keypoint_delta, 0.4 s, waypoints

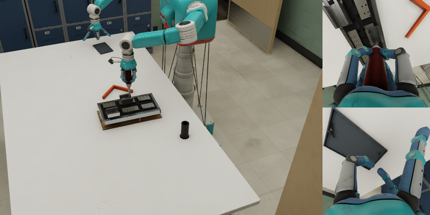R -447 1177 2320, 0 100 0, -39 0 92, 13, tips 0 -14 111, 93 0 111, 0 13 111, -93 0 111. L -163 1036 1584, -2 100 0, -72 -1 69, 26, tips 0 21 122, 19 0 122, 0 -19 122, -19 0 122. Base. Camera 1233, 0 61 79, 100 -1 0

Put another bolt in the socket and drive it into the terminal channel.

R500500500502500496499500504t500500500i503500497m500500500r497500497 L500503501511500490490500510t501471482i461499469m503539467r536499472 B500500500
